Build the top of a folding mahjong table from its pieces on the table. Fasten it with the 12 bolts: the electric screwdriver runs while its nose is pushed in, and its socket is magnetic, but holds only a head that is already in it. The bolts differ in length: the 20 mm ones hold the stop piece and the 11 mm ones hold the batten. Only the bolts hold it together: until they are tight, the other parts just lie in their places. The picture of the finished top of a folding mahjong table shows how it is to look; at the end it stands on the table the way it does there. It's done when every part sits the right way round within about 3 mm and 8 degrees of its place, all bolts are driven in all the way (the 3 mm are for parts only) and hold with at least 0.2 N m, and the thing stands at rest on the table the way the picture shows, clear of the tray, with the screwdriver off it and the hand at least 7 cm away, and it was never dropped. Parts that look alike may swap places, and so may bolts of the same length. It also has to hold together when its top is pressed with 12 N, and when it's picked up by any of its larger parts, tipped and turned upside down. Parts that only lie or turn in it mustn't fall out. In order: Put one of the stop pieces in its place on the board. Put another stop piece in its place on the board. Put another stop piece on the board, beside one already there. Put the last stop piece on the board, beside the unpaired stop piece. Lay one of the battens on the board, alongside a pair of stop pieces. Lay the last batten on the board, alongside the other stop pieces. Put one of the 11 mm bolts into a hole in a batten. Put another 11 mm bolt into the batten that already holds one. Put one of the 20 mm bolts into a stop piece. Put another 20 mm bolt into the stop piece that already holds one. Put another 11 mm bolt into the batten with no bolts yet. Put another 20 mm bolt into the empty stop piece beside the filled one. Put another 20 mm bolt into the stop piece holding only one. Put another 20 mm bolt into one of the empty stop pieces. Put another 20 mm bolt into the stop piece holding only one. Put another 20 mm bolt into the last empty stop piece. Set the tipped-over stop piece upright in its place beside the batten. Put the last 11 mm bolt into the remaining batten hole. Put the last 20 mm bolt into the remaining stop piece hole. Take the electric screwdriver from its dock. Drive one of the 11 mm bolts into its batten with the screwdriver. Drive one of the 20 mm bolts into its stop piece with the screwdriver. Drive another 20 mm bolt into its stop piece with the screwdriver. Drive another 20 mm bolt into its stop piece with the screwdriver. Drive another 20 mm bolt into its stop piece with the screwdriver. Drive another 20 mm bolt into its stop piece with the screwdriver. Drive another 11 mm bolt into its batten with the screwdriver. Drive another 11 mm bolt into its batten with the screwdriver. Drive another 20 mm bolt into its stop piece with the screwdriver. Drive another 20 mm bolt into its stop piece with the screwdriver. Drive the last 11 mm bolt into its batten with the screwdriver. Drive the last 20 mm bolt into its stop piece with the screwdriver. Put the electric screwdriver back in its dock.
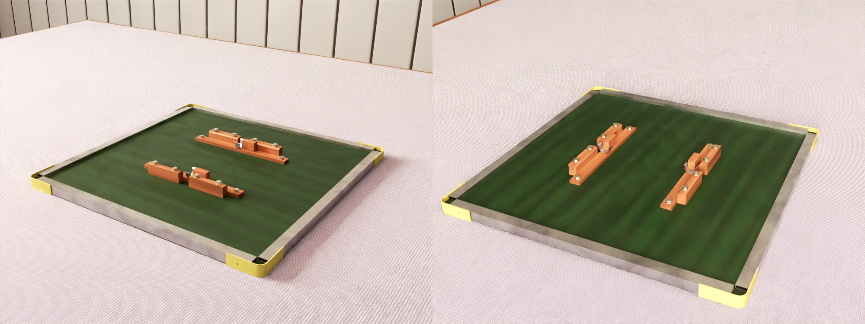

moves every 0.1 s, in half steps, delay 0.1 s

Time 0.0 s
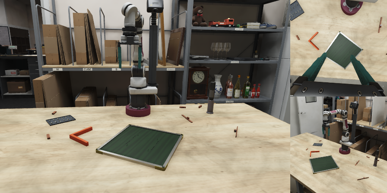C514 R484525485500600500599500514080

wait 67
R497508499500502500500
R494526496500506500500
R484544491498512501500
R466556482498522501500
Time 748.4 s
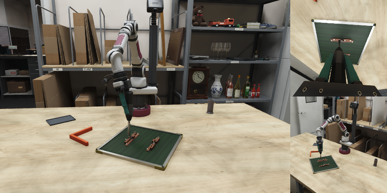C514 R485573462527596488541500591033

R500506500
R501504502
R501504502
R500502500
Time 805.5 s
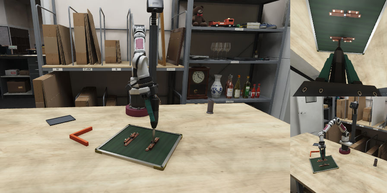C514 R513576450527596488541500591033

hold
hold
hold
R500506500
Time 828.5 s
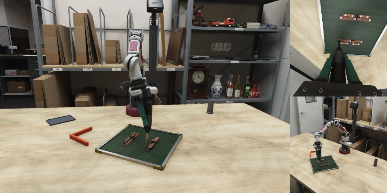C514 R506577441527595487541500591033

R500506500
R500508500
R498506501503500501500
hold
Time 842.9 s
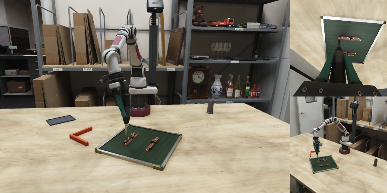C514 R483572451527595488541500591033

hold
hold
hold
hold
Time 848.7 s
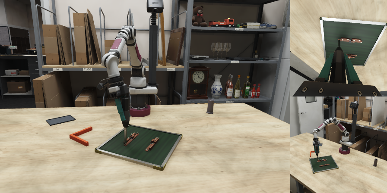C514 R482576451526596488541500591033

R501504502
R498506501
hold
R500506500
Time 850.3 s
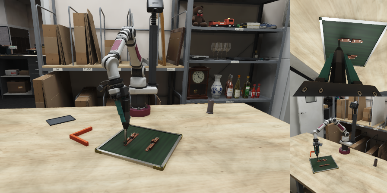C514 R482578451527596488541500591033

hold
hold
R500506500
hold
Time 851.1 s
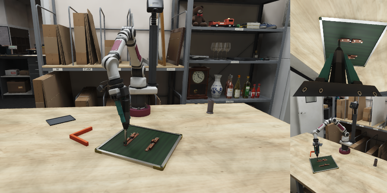C514 R482578451527596488541500591033

hold
hold
hold
R500506500
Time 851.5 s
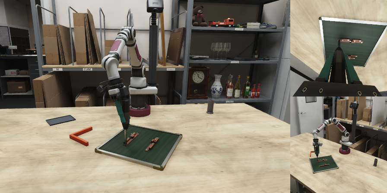C514 R482578451527596488541500591033

hold
hold
hold
hold
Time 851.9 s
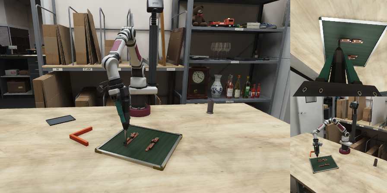C514 R482578451527596488541500591033

hold
R500506500
hold
hold
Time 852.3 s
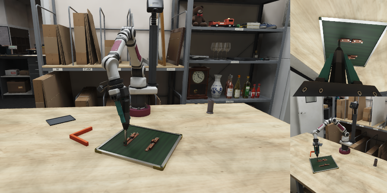C514 R482579451527596488541500591033

hold
hold
R498506501
hold
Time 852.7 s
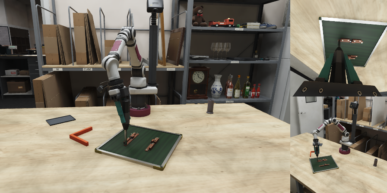C514 R482579451527596488541500591033

hold
R500506500
hold
hold
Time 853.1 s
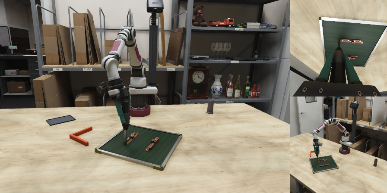C514 R482579451527596488541500591033

hold
hold
hold
hold
hold
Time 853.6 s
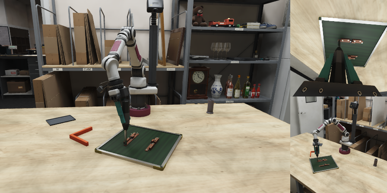C514 R482579451527596488541500591033

hold
R501504502
R504498501501500504500
R510492499501500510500
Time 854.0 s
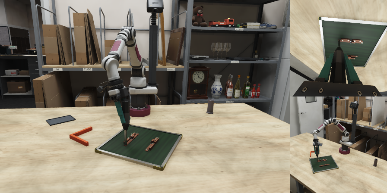C514 R482579451527596488541500591033

R518496498503500516500
R525498498503500522500
R528500497502500525500
R530500496501500523500
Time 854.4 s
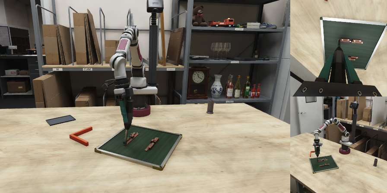C514 R485579450515598490541503591033

R528500497501500521500
R525502498502500518500
R520502497504500518500
R518502498503500516500
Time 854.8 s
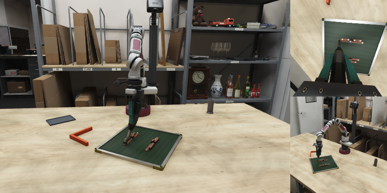C514 R491579450497600491540509591033

R518504498501500516500
R516504499501500516500
hold
R503494501
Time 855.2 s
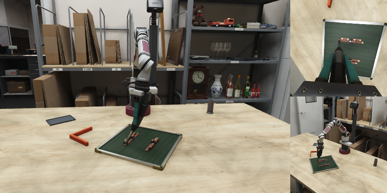C514 R494580449485599493539512591033

R500478500
R496464501499500498500
R487456504498500488500
R476456510496500476500
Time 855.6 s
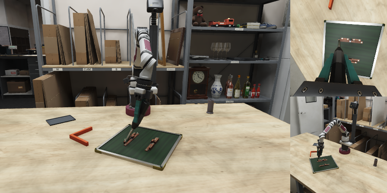C514 R494577449485599494539512591033

R469464515496500470500
R465474516497500465500
R463484517497500465500
R463490517497500467500
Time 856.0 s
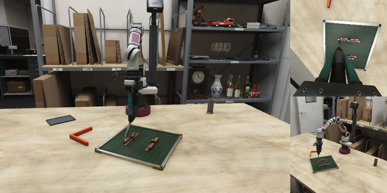C514 R489570452505599490541507591033

R468494513497500472500
R476496510497500478500
R485498507
R494498502
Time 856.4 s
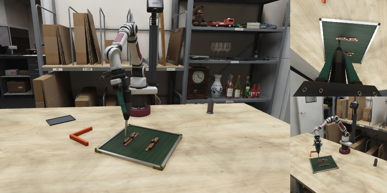C514 R482569455526596488541500591033

hold
hold
hold
hold
hold
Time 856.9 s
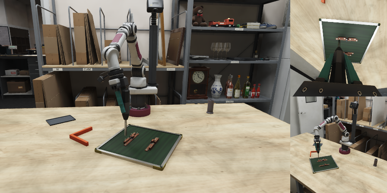C514 R482569455527596488541500591033

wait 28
R499502503
R497508503502498499500
R497512503
R498514501
R498512501
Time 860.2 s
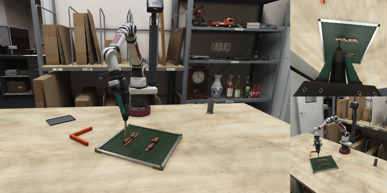C514 R481570455527596489541499591033

R500510500
R500508500
R500506500
R500504500
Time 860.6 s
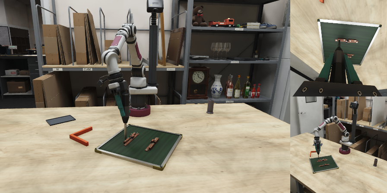C514 R481573455527596489541499591033

R500504500
R500504500
R500506500
R500506500
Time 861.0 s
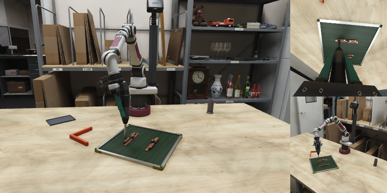C514 R481574455527596489541499591033

R500506500
R500506500
R501506502
hold
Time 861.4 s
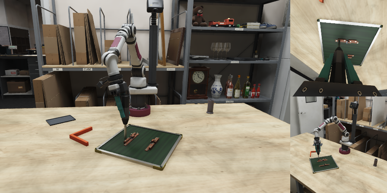C514 R481575455527596489541499591033

R500504500
hold
hold
hold
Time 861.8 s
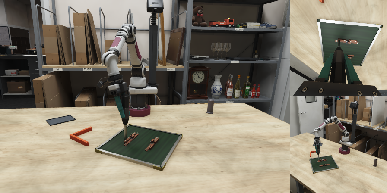C514 R481575455527596489541499591033

R500504500
hold
R500506500
hold
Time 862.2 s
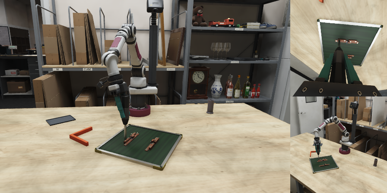C514 R481575455527596489541499591033

hold
hold
hold
hold
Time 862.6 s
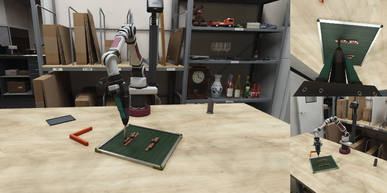C514 R481575455527596489541499591033

hold
R500506500
hold
hold
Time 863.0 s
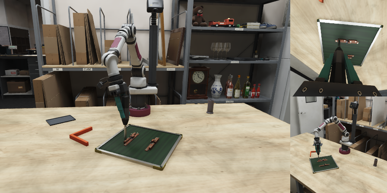C514 R481575455527596489541499591033

hold
hold
hold
hold
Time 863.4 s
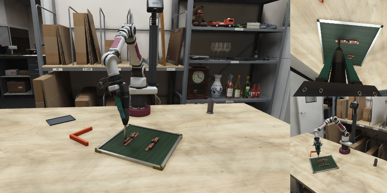C514 R481575455527596489541499591033

R500506500
hold
hold
hold
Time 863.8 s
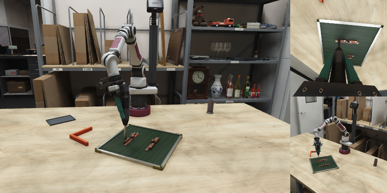C514 R481576455527596489541499591033

hold
hold
R500506500
hold
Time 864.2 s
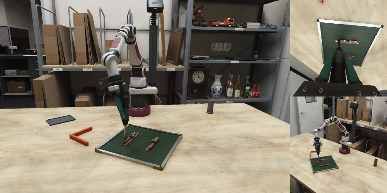C514 R481576455527596489541499591033

hold
hold
hold
hold
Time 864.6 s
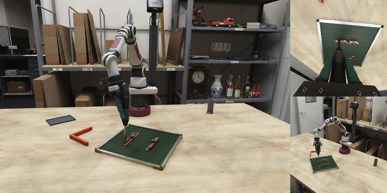C514 R481576455527596489541499591033

R500506500
hold
hold
hold
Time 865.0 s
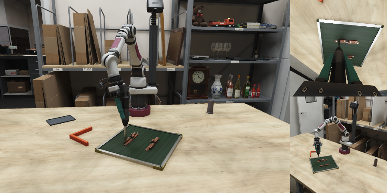C514 R481576455527596489541499591033

hold
hold
R500506500
hold
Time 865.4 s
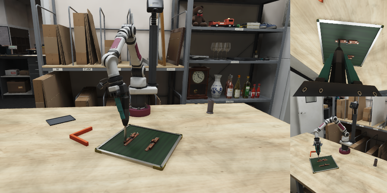C514 R481576455527596489541499591033

hold
hold
hold
hold
